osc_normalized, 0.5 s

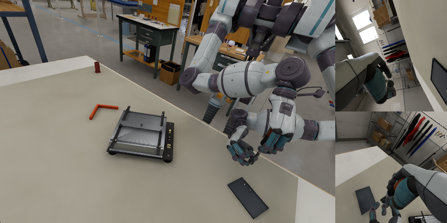R 534 258 277, -1 1 -100, 98 21 -1, 22, tips 22 35 153, 35 77 154, 9 78 154. L 536 261 162, 49 86 -14, -86 45 -22, 1, tips 24 -42 133, 27 -74 135, 9 -54 92. Base. Camera 1074 167 652, -68 -42 -60, -61 78 15

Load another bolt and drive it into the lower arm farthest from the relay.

[-0.006, 0.003, 0.181, -0.016, -0.004, 0.000, 0.89, 0.000, 0.000, 0.000, 0.000, 0.000, 0.000, 0.000, 0.000, 0.000, 0.000, 0.000, 0.000, 0.000, 0.000, 0.000, 0.98, 0.000, 0.000, 0.000, 0.000, 0.000, 0.000, 0.000, 0.000, 0.000, 0.000, 0.000, 0.000]
